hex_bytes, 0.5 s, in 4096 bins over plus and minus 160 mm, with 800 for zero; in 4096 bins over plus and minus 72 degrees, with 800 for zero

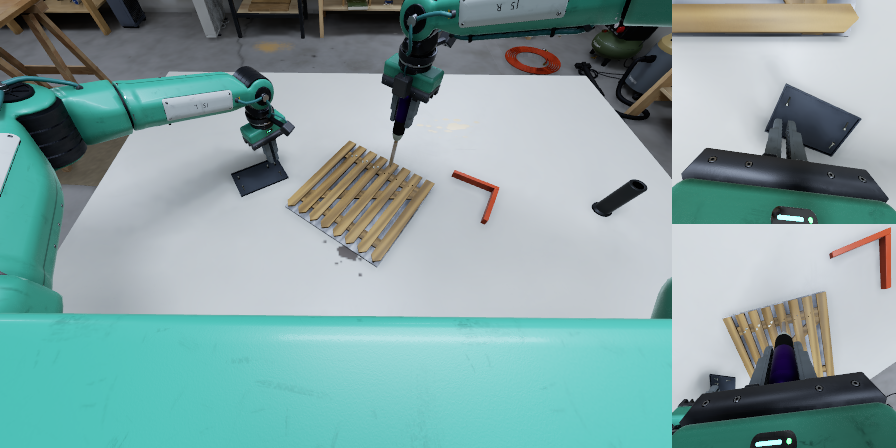R 154 402 532, 1 100 0, 76 0 -65, 29. L -185 557 566, 0 100 0, -73 1 -68, 7. Base. Camera 611, 0 86 52, 100 0 0

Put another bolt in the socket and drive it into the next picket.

8027FE807800800800FFF62D87F86B7FF7F69D0EBB800800800
